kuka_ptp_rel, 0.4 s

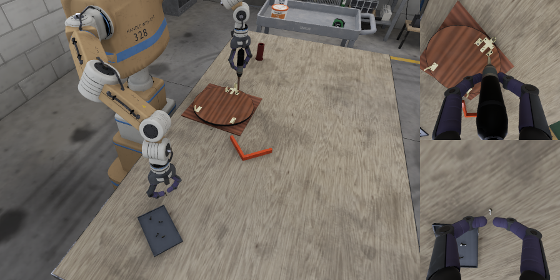R joints 90 48 -123 53 -61 19 46, 431 -527 18, 1 1 -100, 59 81 1, 9, tips 0 -13 130, 0 12 130. L joints 117 -1 -128 71 -59 32 28, 485 121 181, 7 -1 -100, 71 70 4, 24, tips 0 20 146, 0 -20 146. Torso joints 474. Base. Camera 763 -961 824, -25 65 -71, 93 37 1

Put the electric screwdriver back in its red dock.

R: PTP_REL {A1 0.45, A2 0.21, A3 0.02, A4 0.39, A5 -0.33, A6 -0.12, A7 0.01}
L: PTP_REL {A1 0.84, A2 1.76, A3 -1.04, A4 1.36, A5 1.84, A6 1.00, A7 -10.53}
L: GRIP(8.6)
SET_torso({t1 -2.3})
